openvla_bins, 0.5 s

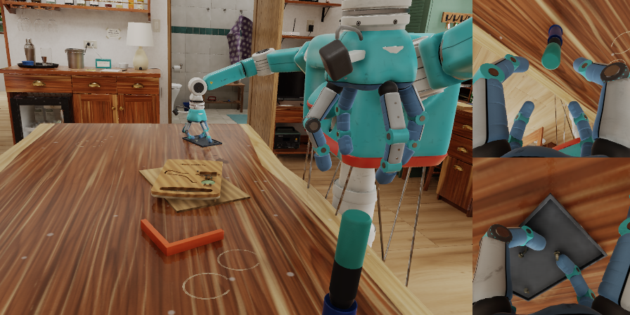R -165 -78 1548, -5 95 30, 77 -15 62, 22, tips 0 -17 111, 96 0 108, 0 18 111, -96 0 109. L 133 -1 391, 4 94 34, -99 9 -12, 69, tips 0 42 123, 42 0 123, 0 -41 123, -41 0 123. Base. Camera 1166, 5 -95 -30

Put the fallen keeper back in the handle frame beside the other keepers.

126 124 124 128 128 128 45 128 128 128 128 128 128 128 128 128 128 128 128 128 128 128 128 128 128 140 128 128 128 128 128 128 128 128 128 128 128 128 128 128 128
